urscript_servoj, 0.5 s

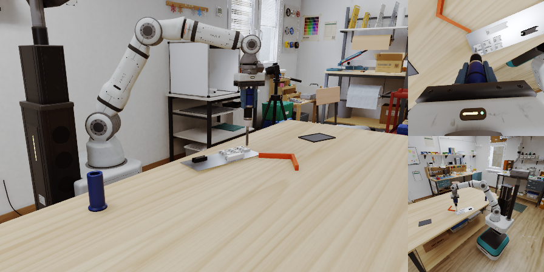R joints 51 25 78 0 77 68, 417 -445 954, 0 0 -100, -88 48 0, 33. Torso joints 306. Base. Camera -617 -1092 1147, 74 62 -25, 64 -76 0
servoj([0.8933, 0.4280, 1.3696, -0.0057, 1.3445, 1.1830])
rq_move(179)
set_torso([0.306])
set_base([0.000, 0.000, 0.0000])

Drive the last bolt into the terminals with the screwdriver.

servoj([0.9484, 0.3149, 1.5070, -0.0060, 1.3198, 1.1281])
rq_move(255)
